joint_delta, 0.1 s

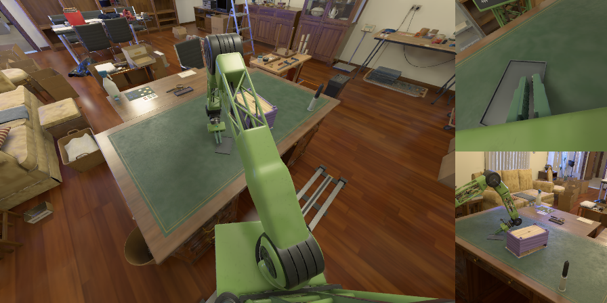R joints -14 57 97 6 86 3, 675 182 22, -86 -11 -50, -13 99 0, 10. Torso joints 580. Base. Head -5 50. Camera 16 188 737, 64 -6 -77, -9 -100 0

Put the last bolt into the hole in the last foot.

R499499516501484499500 B500500500
